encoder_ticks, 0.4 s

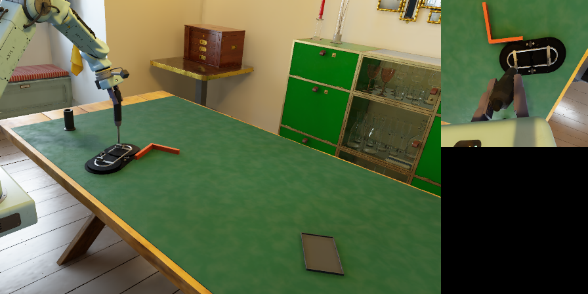R joints -16 33 9 95 -52 64 -93, 591 136 218, 19 -34 -92, -86 -50 0, 28. Torso joints 492. Base. Camera -91 -993 640, 69 59 -42, 68 -73 8
1868,2425,2153,3128,1454,2778,988,28,492,0,0,2048

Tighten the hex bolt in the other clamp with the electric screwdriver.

1881,2405,2152,3166,1457,2752,997,0,493,0,0,2048
